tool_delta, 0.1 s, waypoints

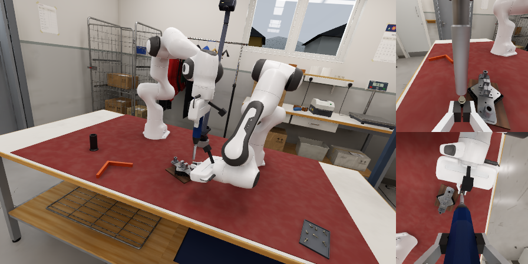R 36 247 779, 0 100 0, -31 0 -95, 34. L 45 451 775, -85 17 50, 50 -1 86, 3. Camera 576, 5 35 94, 99 -13 0

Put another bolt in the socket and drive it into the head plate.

R501499509500500500490 L500500500500500500498
